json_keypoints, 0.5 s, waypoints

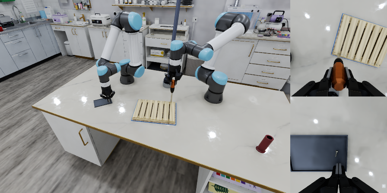R 435 -391 34, 0 0 -100, -69 72 0, 0. L 272 102 217, 1 1 -100, 50 -87 0, 29. Camera 1223 292 805, -73 -32 -60, -39 92 -3
{"right": {"points": [435.2, -391.5, 154.2, 441.7, -398.4, 34.2, 427.9, -384.0, 34.3]}, "left": {"points": [270.4, 100.9, 336.5, 283.8, 80.6, 216.5, 259.5, 122.9, 216.5]}}

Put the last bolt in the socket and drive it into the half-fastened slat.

{"right": {"points": [435.4, -391.4, 154.2, 441.6, -398.5, 34.2, 427.8, -384.0, 34.3]}, "left": {"points": [268.4, 103.0, 333.0, 278.1, 89.5, 213.2, 263.2, 115.5, 212.8]}}
